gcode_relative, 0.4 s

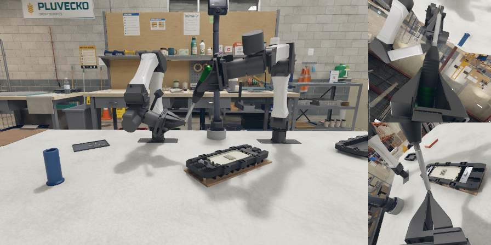R 283 -168 147, 7 93 -37, 92 -20 -34, 2. L 342 -103 278, -23 -96 -16, 93 -17 -33, 35. Camera 1019 -143 312, -97 -3 -22, -3 100 0

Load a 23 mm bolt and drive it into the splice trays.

T1 G91 G1 X1.6 Y0.2 Z3.9 A1.3 B-0.1 C-0.5 S0.4
T2 G91 G1 X0.0 Y0.2 Z0.3 A0.0 B0.0 C0.0 S25.2
